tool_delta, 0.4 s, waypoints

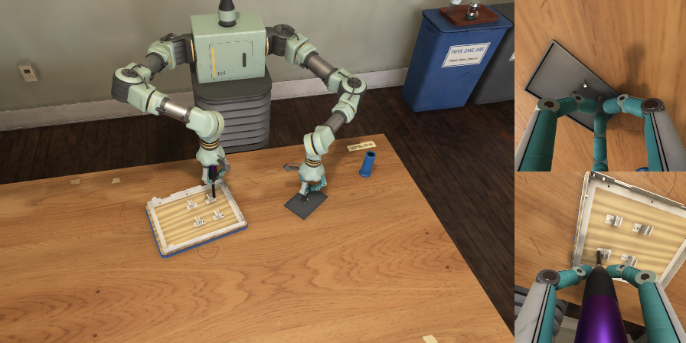R -142 1028 934, -3 100 -2, -98 -3 -17, 24, tips 0 -22 144, 17 8 144, -17 8 144. L 211 1138 973, -1 100 0, -47 0 88, 12, tips 0 14 133, 12 -7 133, -12 -7 133. Base. Camera 1165, 1 73 68, 100 -2 0

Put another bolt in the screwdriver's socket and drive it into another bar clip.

R503501499500500500485t502526485i469478472m522487485 L500500500500500500499i500500500m500500500 B500500500
